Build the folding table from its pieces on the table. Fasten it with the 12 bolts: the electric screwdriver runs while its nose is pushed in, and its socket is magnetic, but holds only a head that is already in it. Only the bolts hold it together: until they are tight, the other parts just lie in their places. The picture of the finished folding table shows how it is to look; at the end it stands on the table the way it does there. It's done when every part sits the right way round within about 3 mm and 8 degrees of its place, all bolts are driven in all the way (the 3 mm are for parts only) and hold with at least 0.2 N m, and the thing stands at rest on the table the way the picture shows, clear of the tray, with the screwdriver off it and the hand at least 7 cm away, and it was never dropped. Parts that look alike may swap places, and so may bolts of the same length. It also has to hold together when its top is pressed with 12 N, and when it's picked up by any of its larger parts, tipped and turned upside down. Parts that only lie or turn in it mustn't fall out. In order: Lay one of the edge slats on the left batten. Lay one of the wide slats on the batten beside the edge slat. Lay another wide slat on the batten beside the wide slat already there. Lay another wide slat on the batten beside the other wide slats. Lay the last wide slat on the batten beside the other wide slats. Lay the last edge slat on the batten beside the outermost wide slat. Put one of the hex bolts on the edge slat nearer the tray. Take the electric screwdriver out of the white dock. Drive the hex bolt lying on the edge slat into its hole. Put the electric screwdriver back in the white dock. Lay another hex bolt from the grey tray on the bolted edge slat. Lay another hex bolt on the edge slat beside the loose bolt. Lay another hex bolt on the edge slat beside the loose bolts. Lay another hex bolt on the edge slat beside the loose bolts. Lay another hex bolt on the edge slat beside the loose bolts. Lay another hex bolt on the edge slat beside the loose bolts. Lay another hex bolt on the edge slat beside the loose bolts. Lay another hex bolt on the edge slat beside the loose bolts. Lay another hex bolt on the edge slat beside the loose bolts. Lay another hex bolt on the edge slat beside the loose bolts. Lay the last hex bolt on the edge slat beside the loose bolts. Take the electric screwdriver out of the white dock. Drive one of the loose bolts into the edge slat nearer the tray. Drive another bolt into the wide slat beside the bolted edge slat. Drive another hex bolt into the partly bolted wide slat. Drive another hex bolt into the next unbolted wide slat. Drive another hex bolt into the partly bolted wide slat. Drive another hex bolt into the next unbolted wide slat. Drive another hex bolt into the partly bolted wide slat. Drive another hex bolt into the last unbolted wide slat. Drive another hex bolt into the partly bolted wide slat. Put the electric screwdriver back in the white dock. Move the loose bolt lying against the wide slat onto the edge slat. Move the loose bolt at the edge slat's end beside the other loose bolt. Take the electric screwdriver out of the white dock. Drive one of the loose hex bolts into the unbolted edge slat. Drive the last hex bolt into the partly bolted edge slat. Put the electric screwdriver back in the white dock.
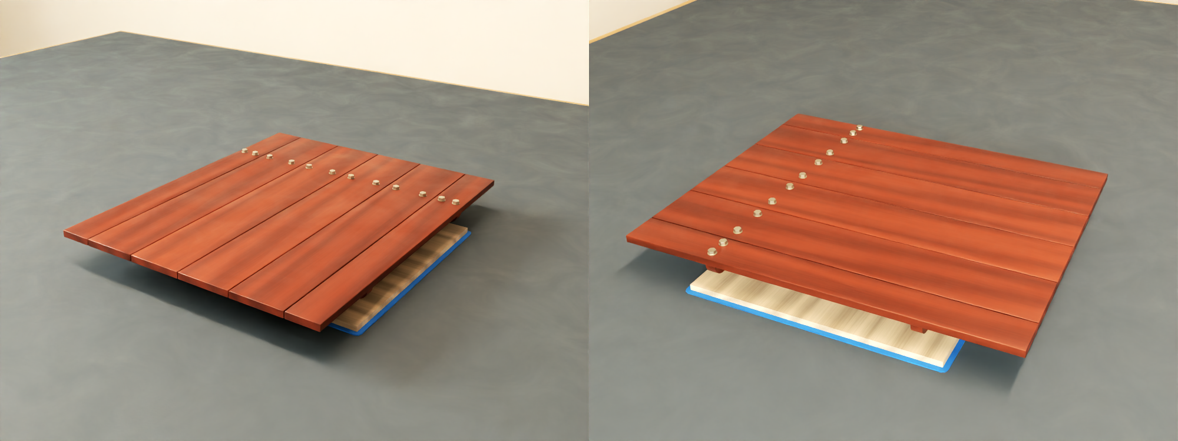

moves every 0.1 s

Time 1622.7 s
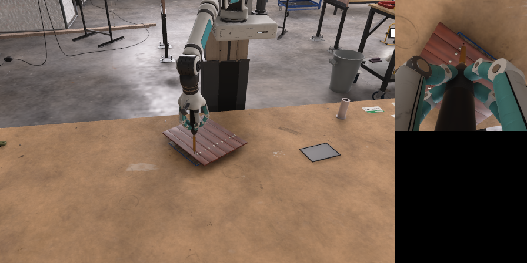C534 R494670507506600502464501593027t500478645i519493645m512517644r487518644l478493644e519567596

R500500500t498523486
R500502499t498523486
R500502499t498522486
R500501500t498522486
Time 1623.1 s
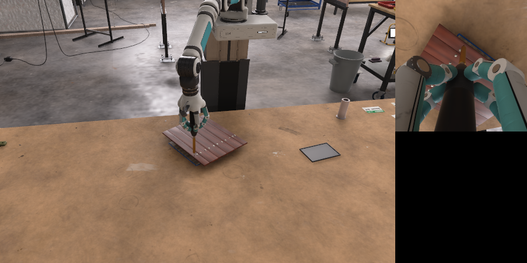C534 R494671506506600502464501593027t500478645i519493645m512517644r487518644l478493644e519569596

R501501501t498523486
R501501502t498523486
R501501501t498523486
R500502501t498522486
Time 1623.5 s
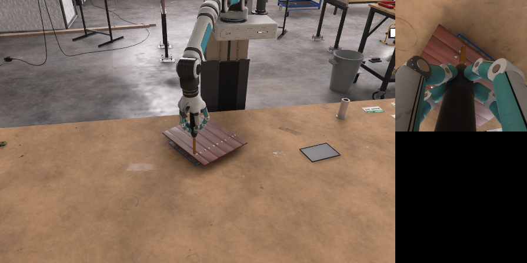C534 R494673506506600502464501593027t500478645i519493645m512517644r487518644l478493644e519570595

Rt498522486
Rt498523486
Rt498523486
Rt498522486
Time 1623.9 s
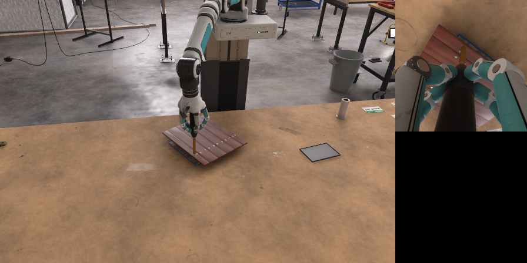C534 R494673506506600502464501593027t500478645i519493645m512517644r487518644l478493644e519571595

Rt498522486
Rt498523486
Rt498523486
Rt498522486
R501499502t498522486
R501497502t498523486
R500497502t498523486
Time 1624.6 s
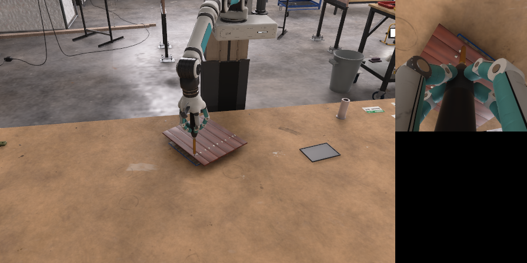C534 R494673507506600502464500593027t500478645i519493645m512517644r487518644l478493644e519571595

R500497502t498523486
Rt498522486
R500498502t498522486
R500499502t498523486
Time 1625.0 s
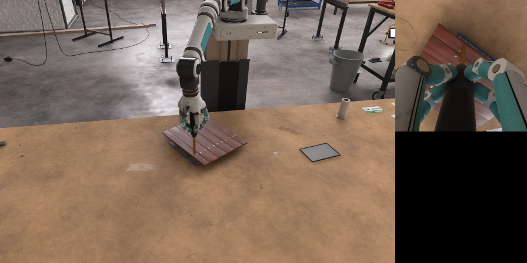C534 R494673507506600502464501593027t500478645i519493645m512517644r487518644l478493644e519570595

R500501502t498523486m486484488
Rt498522486
Rt498522486
Rt498522486
